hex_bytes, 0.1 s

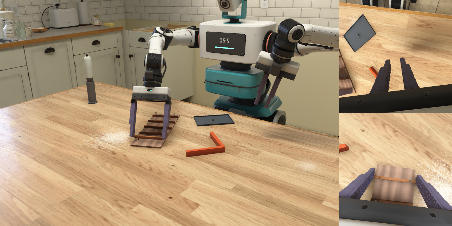R -91 479 1066, -11 88 -46, -97 0 23, 107. L 307 385 1096, -23 95 19, 90 28 -34, 24. Base. Camera 1275, -1 35 94, 100 3 0

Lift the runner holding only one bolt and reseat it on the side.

7F97FE80E7FF7FE7EF370800800800800800800CF9800800800
